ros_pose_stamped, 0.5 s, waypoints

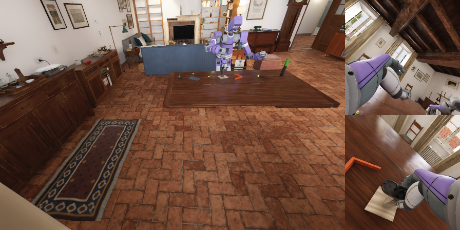R 659 -173 890, -5 -4 -100, 97 22 -6, 28, tips 15 26 124, 24 68 125, 6 71 125, -10 43 56. L 521 295 1019, 35 -94 -1, -81 -30 -50, 56, tips 15 -11 125, 23 -82 125, 6 -82 125, -10 -40 66. Base. Camera 2654 -688 1571, -80 -9 -59, -7 100 -5
right_pose: {position: {x: 0.6590, y: -0.1728, z: 0.8898}, orientation: {x: -0.624, y: -0.781, z: 0.031, w: 0.008}}
right_gripper: {position: 0.0281}
right_thumb: {thumb_x: 0.0146, thumb_y: 0.0264, thumb_z: 0.1237}
right_index: {index_x: 0.0238, index_y: 0.0684, index_z: 0.1250}
right_middle: {middle_x: 0.0058, middle_y: 0.0705, middle_z: 0.1249}
right_ring: {ring_x: -0.0101, ring_y: 0.0428, ring_z: 0.0557}
left_pose: {position: {x: 0.5209, y: 0.2949, z: 1.0187}, orientation: {x: 0.457, y: -0.542, z: 0.663, w: 0.239}}
left_gripper: {position: 0.0561}
left_thumb: {thumb_x: 0.0151, thumb_y: -0.0111, thumb_z: 0.1245}
left_index: {index_x: 0.0234, index_y: -0.0819, index_z: 0.1251}
left_middle: {middle_x: 0.0061, middle_y: -0.0824, middle_z: 0.1254}
left_ring: {ring_x: -0.0098, ring_y: -0.0404, ring_z: 0.0660}
base: {forward: 0.0000, left: 0.0000, turn_left: 0.000}

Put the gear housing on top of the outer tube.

right_pose: {position: {x: 0.6580, y: -0.1734, z: 0.8886}, orientation: {x: -0.624, y: -0.781, z: 0.007, w: -0.010}}
right_gripper: {position: 0.0133}
right_thumb: {thumb_x: 0.0154, thumb_y: 0.0372, thumb_z: 0.1209}
right_index: {index_x: 0.0229, index_y: 0.0617, index_z: 0.1241}
right_middle: {middle_x: 0.0066, middle_y: 0.0654, middle_z: 0.1229}
right_ring: {ring_x: -0.0100, ring_y: 0.0428, ring_z: 0.0556}
left_pose: {position: {x: 0.5210, y: 0.2949, z: 1.0188}, orientation: {x: 0.456, y: -0.542, z: 0.664, w: 0.238}}
left_gripper: {position: 0.0563}
left_thumb: {thumb_x: 0.0152, thumb_y: -0.0103, thumb_z: 0.1245}
left_middle: {middle_x: 0.0061, middle_y: -0.0825, middle_z: 0.1254}
left_ring: {ring_x: -0.0099, ring_y: -0.0408, ring_z: 0.0656}
base: {forward: 0.0001, left: -0.0002, turn_left: 0.000}
